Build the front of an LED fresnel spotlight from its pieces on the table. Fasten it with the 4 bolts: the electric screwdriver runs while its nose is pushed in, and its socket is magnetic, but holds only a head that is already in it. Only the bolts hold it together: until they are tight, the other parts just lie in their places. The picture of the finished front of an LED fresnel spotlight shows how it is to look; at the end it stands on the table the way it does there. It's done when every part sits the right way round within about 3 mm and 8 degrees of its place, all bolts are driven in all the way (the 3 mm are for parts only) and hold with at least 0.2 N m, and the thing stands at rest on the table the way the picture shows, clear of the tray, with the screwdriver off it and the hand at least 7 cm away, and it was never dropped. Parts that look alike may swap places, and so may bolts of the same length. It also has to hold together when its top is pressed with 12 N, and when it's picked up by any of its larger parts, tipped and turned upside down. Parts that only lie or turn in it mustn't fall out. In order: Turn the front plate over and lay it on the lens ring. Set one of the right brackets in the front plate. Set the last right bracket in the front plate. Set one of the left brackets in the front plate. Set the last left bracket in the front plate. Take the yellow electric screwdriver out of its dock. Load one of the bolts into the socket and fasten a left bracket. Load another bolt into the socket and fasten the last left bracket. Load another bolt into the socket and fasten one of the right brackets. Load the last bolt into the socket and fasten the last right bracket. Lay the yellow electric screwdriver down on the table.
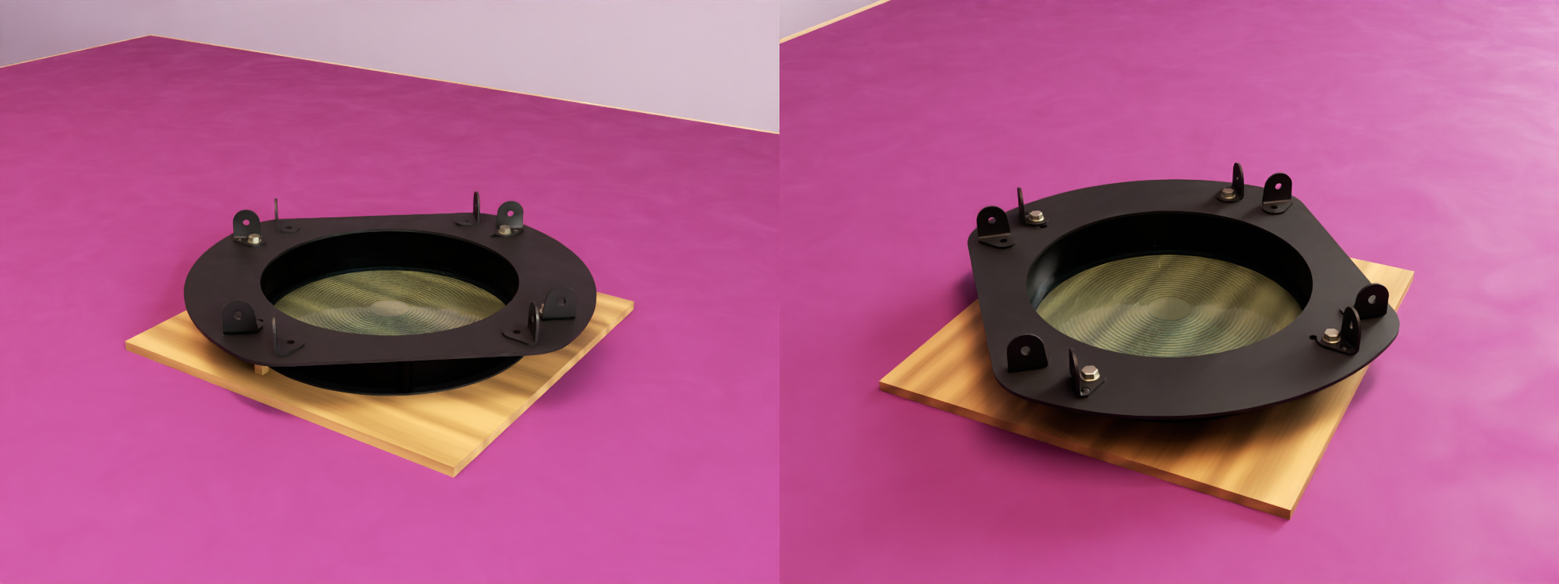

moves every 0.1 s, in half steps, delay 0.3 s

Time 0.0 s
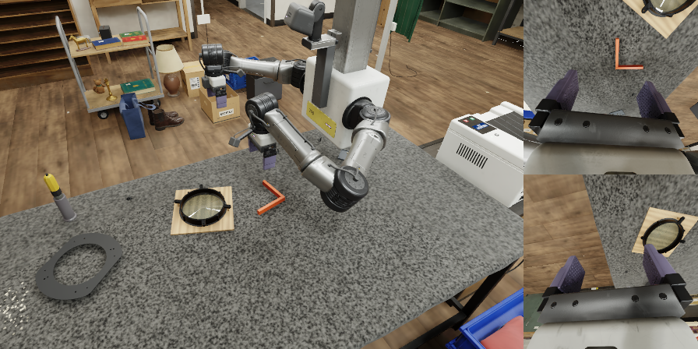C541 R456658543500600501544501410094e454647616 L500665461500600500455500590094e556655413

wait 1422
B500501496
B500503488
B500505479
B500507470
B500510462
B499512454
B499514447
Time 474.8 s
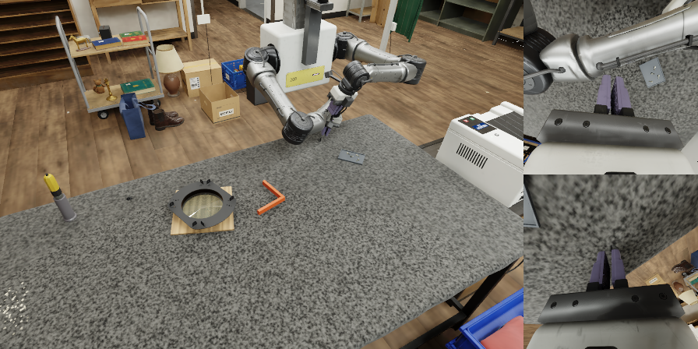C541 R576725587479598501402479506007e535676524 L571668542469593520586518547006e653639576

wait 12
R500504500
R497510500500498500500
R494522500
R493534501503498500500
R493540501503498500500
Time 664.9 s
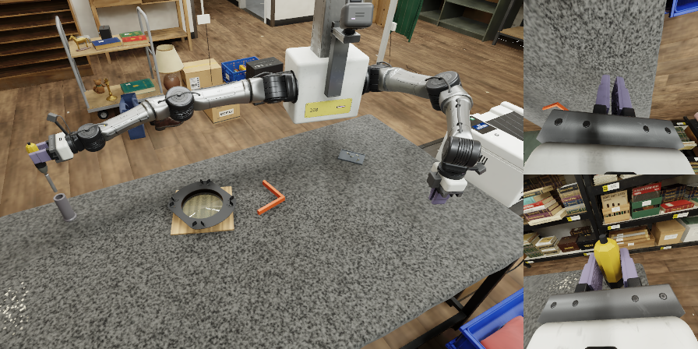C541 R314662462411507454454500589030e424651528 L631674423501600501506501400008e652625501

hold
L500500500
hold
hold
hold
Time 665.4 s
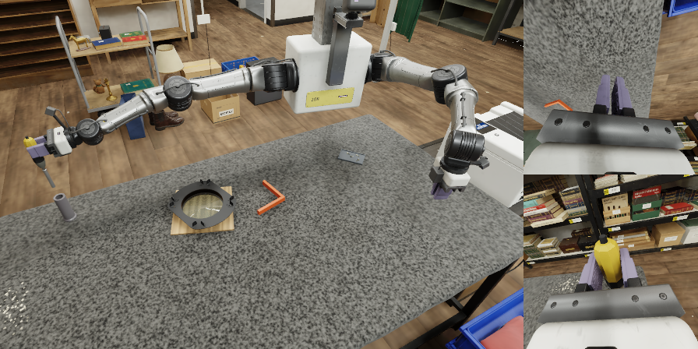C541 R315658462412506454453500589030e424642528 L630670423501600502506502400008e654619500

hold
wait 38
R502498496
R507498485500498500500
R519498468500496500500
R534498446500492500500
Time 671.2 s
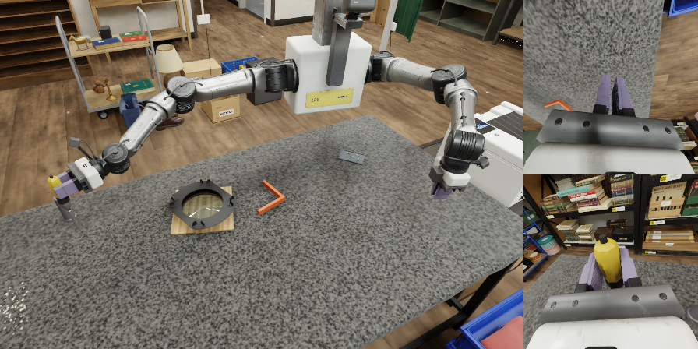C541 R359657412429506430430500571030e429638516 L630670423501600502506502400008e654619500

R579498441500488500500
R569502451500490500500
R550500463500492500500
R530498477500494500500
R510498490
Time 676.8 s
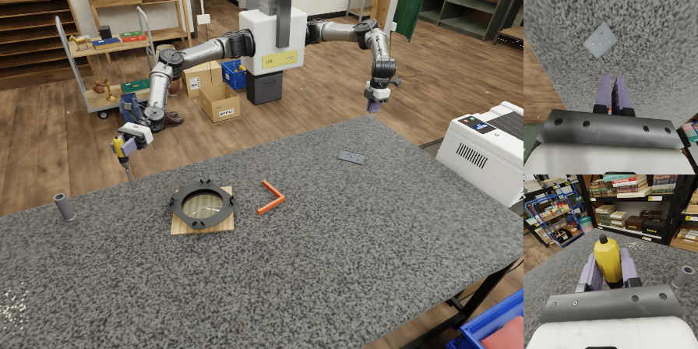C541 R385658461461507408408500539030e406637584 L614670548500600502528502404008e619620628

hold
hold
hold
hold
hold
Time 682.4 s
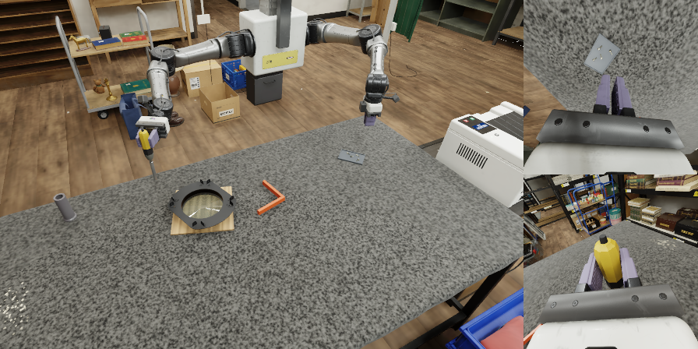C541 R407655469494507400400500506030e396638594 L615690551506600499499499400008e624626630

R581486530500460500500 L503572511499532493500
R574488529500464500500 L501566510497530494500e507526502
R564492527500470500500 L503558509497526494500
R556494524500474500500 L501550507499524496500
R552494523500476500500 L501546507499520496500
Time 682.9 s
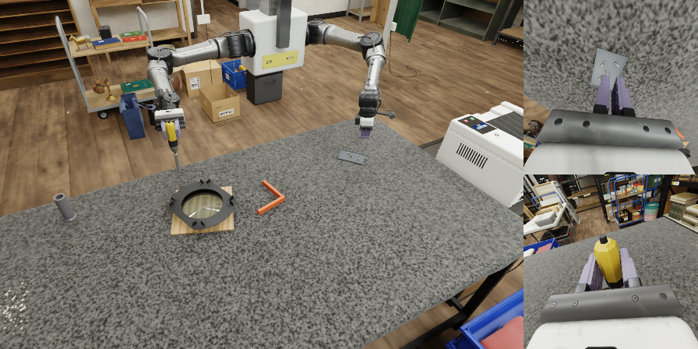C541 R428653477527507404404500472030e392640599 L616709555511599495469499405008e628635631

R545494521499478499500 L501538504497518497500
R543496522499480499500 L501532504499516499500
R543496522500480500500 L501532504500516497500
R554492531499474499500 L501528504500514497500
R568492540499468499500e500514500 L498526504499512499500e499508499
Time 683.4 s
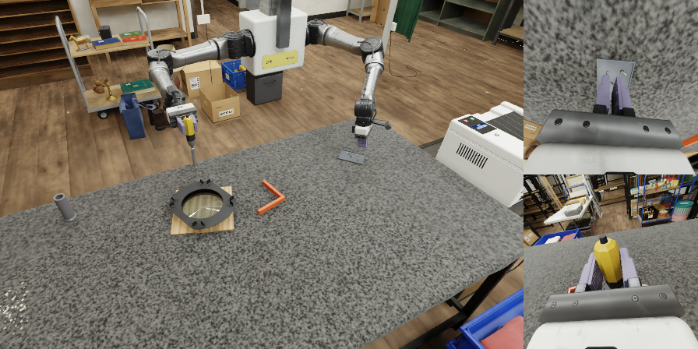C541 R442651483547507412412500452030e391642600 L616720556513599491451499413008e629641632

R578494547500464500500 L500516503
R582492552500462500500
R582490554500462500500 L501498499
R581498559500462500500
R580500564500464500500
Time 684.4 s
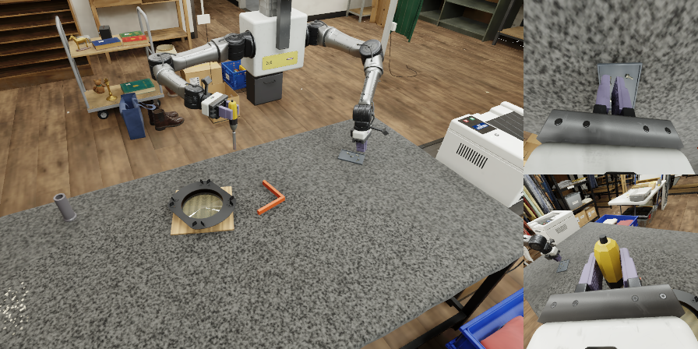C541 R479650509588507453453500412030e391646599 L616727558514598490443499418008e629644632

R583512576500464500500
R581512577500464500500
R584510580500464500500
R586508581500464500500
R584506580500464500500 L500500500
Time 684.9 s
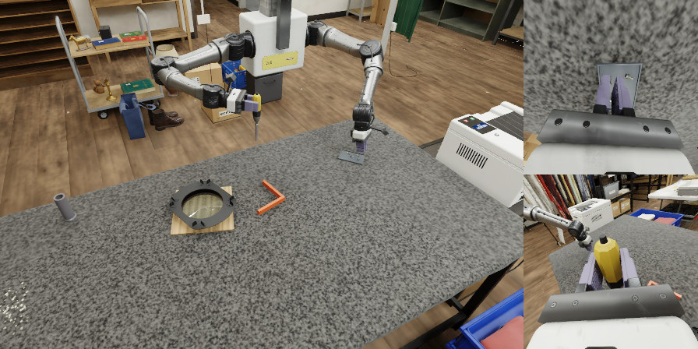C541 R501653529598508484484500401030e395648595 L616727557514598490443499418008e629644632

R584508577500464500500
R581510577500464500500
R580510578501464499500
R579508577501464499500
R576508574500466500500
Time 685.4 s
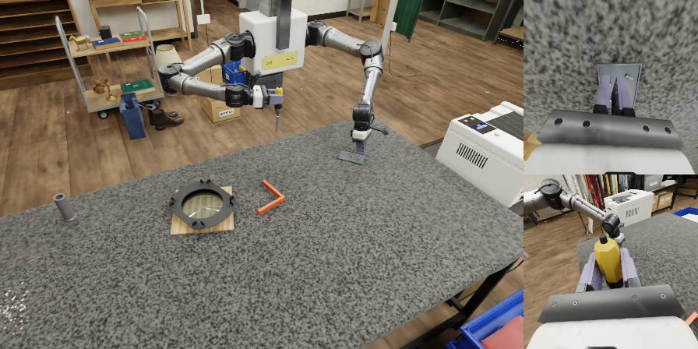C541 R523656550598508516516500401030e404652585 L616727558514598490443499418008e629644632

R559506557500472500500
R540504539500482500500
R519502520500490500500
hold
hold
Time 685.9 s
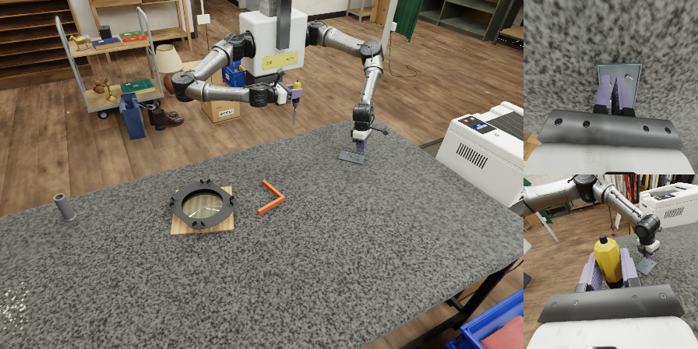C541 R541658568590507543543501410030e420657575 L616726557514598490443499418008e629644632

hold
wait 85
L500502500
L503516497500504500500
L504530493500506500500
L504534493
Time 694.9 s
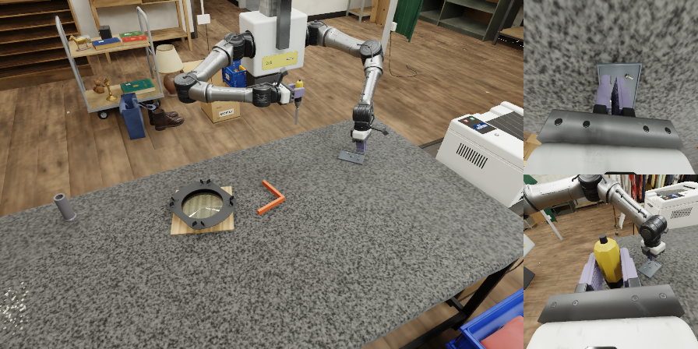C541 R542658570589507546546500411030e423658573 L616727558514598490443499418008e629644632

L503526494499502499500
L503520497500502500500
L503516497
L501512499
L500508500
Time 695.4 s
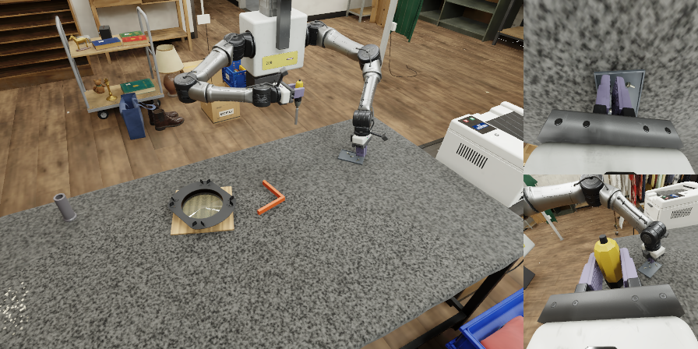C541 R542658570589507546546500411030e423658573 L617733556514598489440500420008e628649631

hold
hold
L501500499499500499492
hold
L500500500500500500500
hold
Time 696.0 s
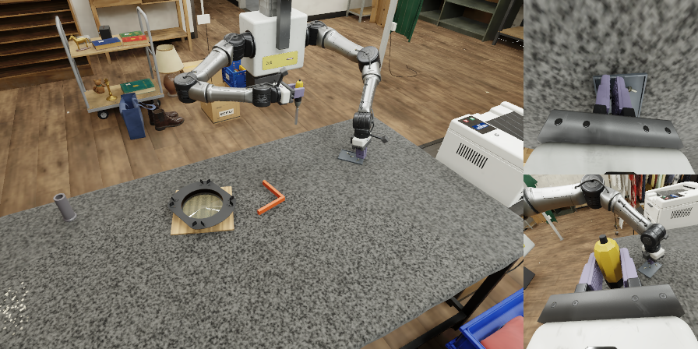C541 R542658570589507546546500411030e423658573 L617735556513599489440500420008e627651631

hold
hold
hold
hold
hold
hold
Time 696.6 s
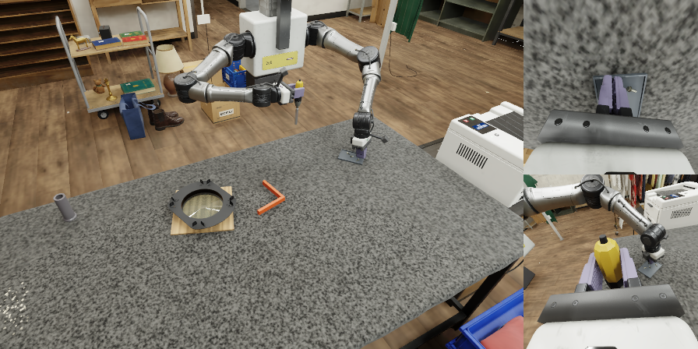C541 R542658570589507546546500411030e423658573 L617735556514598489440499420003e627651631

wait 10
L500494500
L500486500
L500472500
L500462500
L499450499e507462504
L500446497
L501454499
L500472500
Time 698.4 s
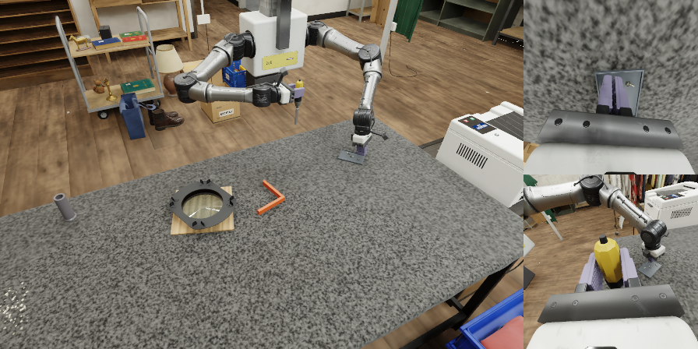C541 R542658570589507546546500411030e423658573 L617730556514598489440499420003e628648631

L499484501
R500498500
hold
L501498499
hold
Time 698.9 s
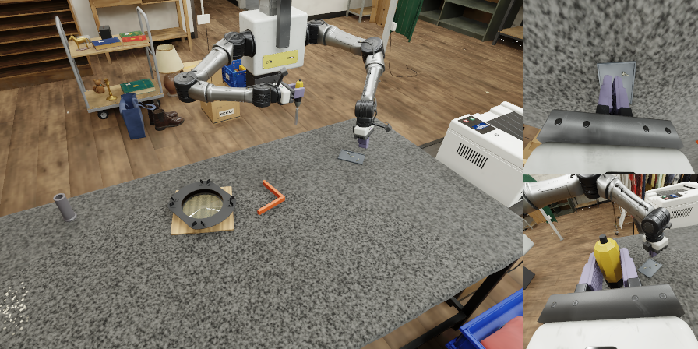C541 R543658570589507546546500411030e423657574 L617721556514598489440499420003e630641632

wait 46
R501500499497500497500
R507500502490496487500
R511498503484494480500 L497500500
R515498505481492474500 L490496498501500504500
R514496503479492473500 L479490495504498510500
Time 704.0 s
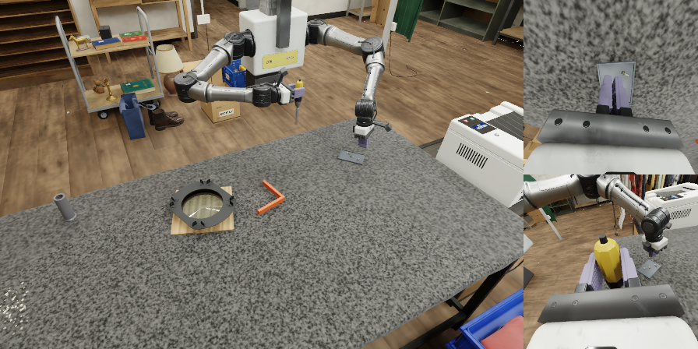C541 R543658570589507546546498411030e423657574 L617720556514598489440499420003e630641632

R511498503479492473500 L462480492508496517500
R510496502478494474500 L446474490514496523500
R511498503478492474500 L434468488516496529500
R513498505478492474500 L428468488518496530500
R513500505481492474500 L430466487516494532500
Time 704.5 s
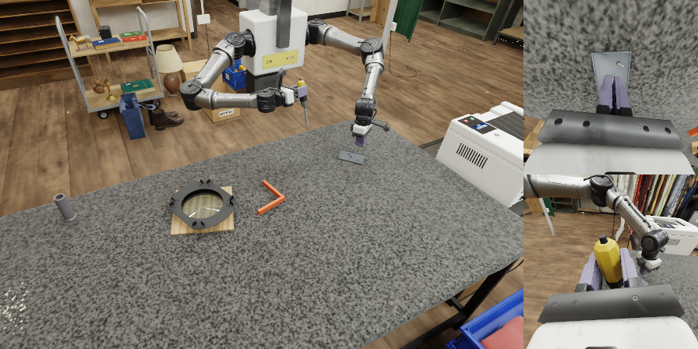C541 R546658571586495552548472417030e428666573 L612717555505600493442497419003e629641632

R511502503482492475500 L428464485515494530500e461506476
R514508500482494478500 L430464487515496530500
R516510499485496481500 L431464488516496529500
R519520493489496488500 L437470491516494529500
R519520491493498493500e524520491 L441468493515494527500
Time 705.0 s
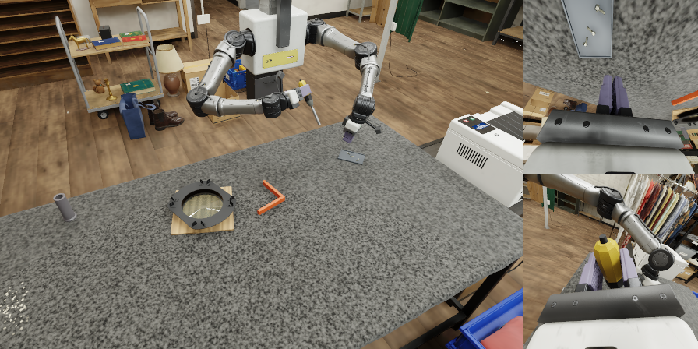C541 R549658572580487559545447428029e434674573 L594708552479597507447495416003e621644626

R519516491 L456476492511496520500e472508485
R513510493e511510495 L473484495507498513500
R506502497 L487488498
hold
L500506500
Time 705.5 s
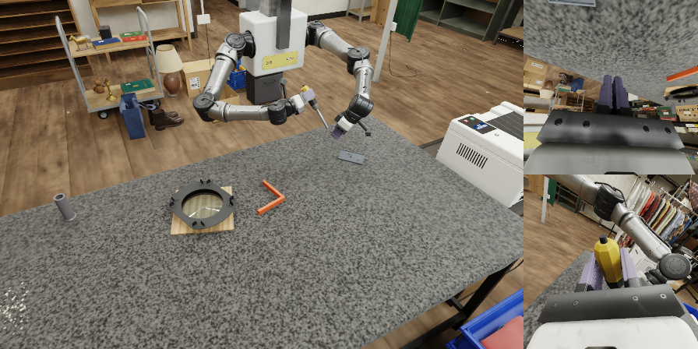C541 R553663570577485561541439433029e441680572 L580702550458589517451494413003e612648621

L500498500
hold
hold
hold
hold
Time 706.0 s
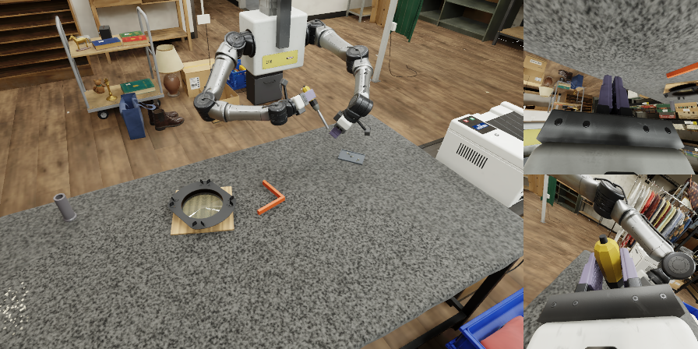C541 R554663570578485561541439433029e442679572 L579701550456588518452493413003e610646621

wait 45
L497498500
L493496501500502503500
L493494501
L494496503500502503500
L497496503
L499496501
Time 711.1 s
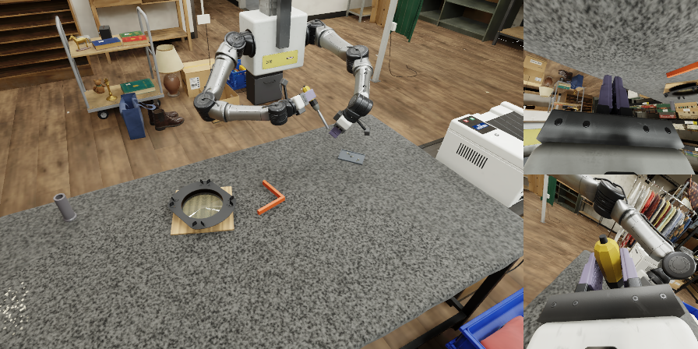C541 R554663570578485561541439433029e442679572 L578700550456588518451493413003e610646621

L500496500
L500496500
L499496501497496503500
L499498501491488505500
L500498503488484508500
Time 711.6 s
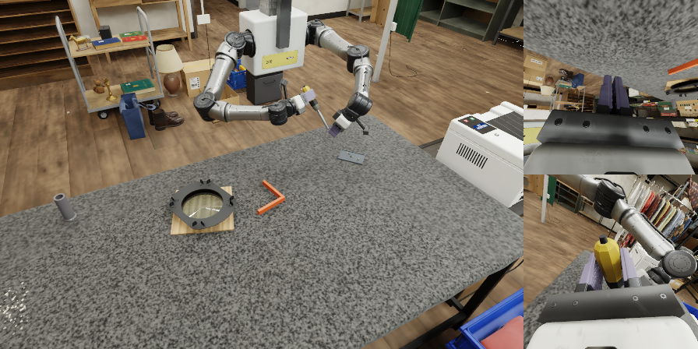C541 R554663570578485561541439433029e442679572 L577699550455587518451492413003e611645621

L500498503488482508500
L497498500488482508500
L496500498488482508500
L497500500488482511500
L500500500487482510500
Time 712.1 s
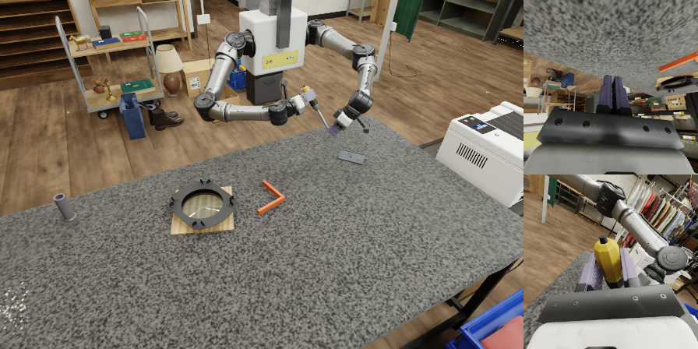C541 R554663570577485562542439433029e442679572 L577699551450586507460484410003e619645625

L503500500488482508500
L503500500488482508500
L500500500490486507500
hold
L500500500499498501500
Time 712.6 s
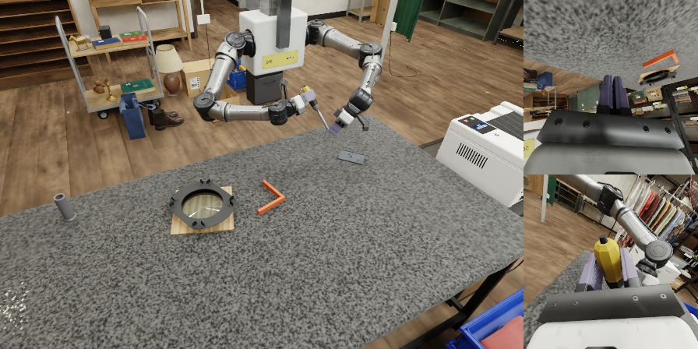C541 R554663570578485561541439433029e442679572 L577699551443582490476472407002e628646631

hold
hold
hold
hold
hold
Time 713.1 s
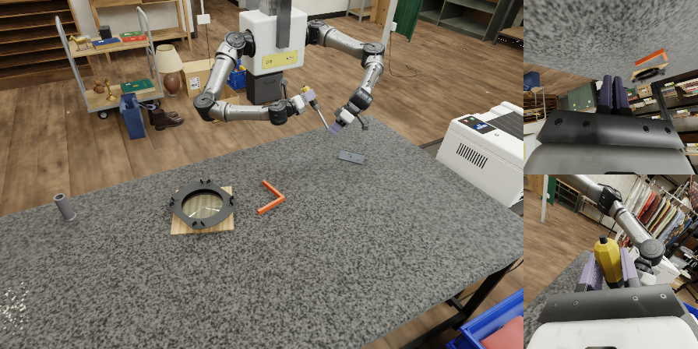C541 R554663570578485561542439433029e442679572 L577699551441579482484467407003e631646634

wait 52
L500502500500500500515
L500502500500500500507
hold
hold
L504498499
L520490498
L538484497500502500503
L548482498499508499500
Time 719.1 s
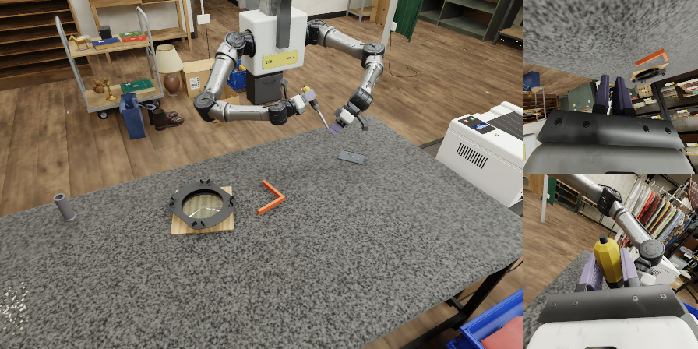C541 R554663570578485561541439433029e442679572 L577699551441579482483467407009e631647634

R497500494 L547486500497516497500
R478502471506508500500 L534496501494524494500
R458506444511518503500 L523510501495530491500
R443510425514526506500 L513516502495534491500
R436508421517528506500 L511518503493536493500
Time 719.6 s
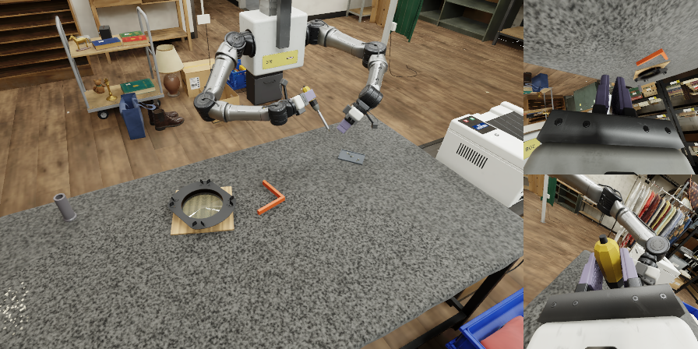C541 R553663569578485561541439432029e442679572 L587695551441580486476466409012e633646635

R434506416517528506500e446484518 L514518503492536491500
R436504415517528506500 L516520502492534491500
R434504413515528505500 L513518499493534493500
R434506413517528506500 L513518499495534491500
R436504415517528506500 L514518500493536490500
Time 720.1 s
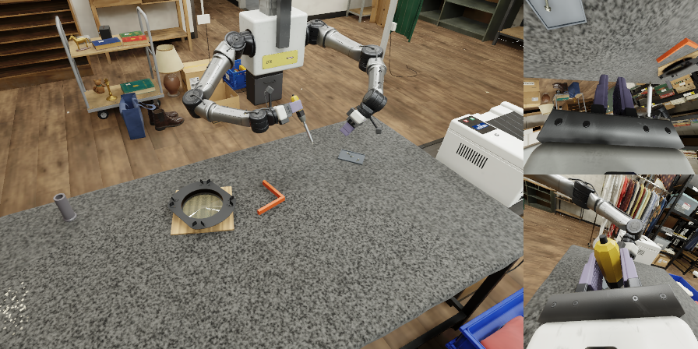C541 R538665550590482539527451417029e429678577 L591700552445584498447464423012e629649632

R434506416517528506500e467480512 L516520502493536490500
R436508418515528505500 L514520500493534493500
R433508415515528505500 L514520500493534493500
R433506415517528506500 L514520500492534491500
R433506415517528506500 L517520500493536490500
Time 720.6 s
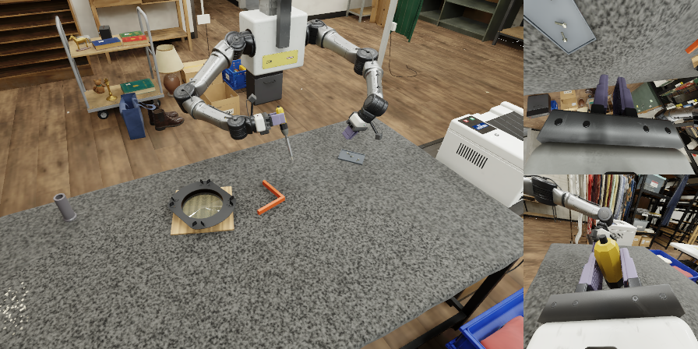C541 R521667527598484513507466406029e419674581 L594704552453588509424465446012e623651628

R433506415517528506500 L516518499493536490500
R431508416515528505500e492480497 L516518499495536491500
R430508415514528506500 L516518499493534493500e479500490
R430510415515528507500 L516518499493534493500
R431510413517528506500 L516516499492534491500
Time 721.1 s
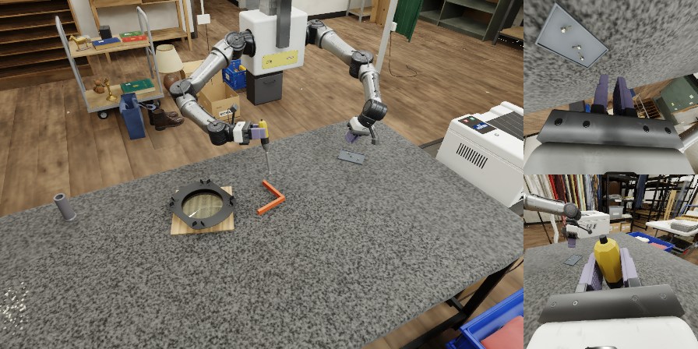C541 R503669505599489487485480403029e415670582 L598709552464592517408468475012e617653625

R434510413517530506500 L516518499493534490500
R434510413517530506500 L516518499493536490500
R436508415517528506500 L516518499493536493500
R438508421514526506500 L516518499493536493500
R447512432513522505500 L517518498492534491500
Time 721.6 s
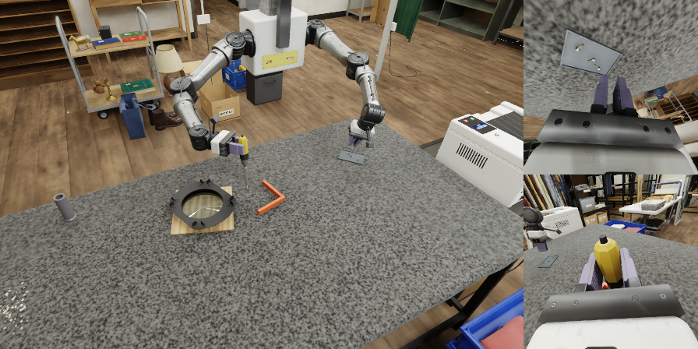C541 R485672483592498462462492408029e416665579 L602714552477595521403475506012e612654622

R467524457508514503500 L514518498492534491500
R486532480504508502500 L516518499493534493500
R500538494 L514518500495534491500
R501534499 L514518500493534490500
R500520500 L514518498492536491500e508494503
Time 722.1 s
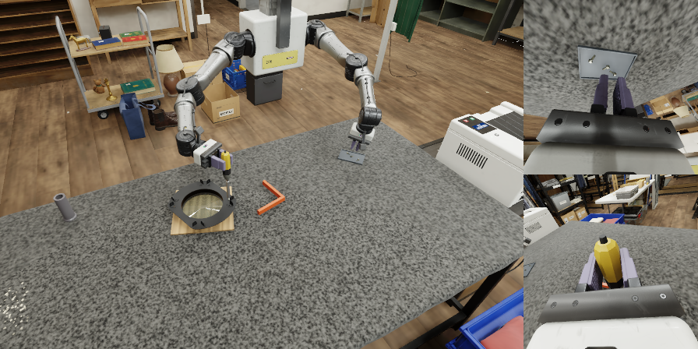C541 R472676467584507446446500416029e425663574 L606719551490597520409483538012e611655622

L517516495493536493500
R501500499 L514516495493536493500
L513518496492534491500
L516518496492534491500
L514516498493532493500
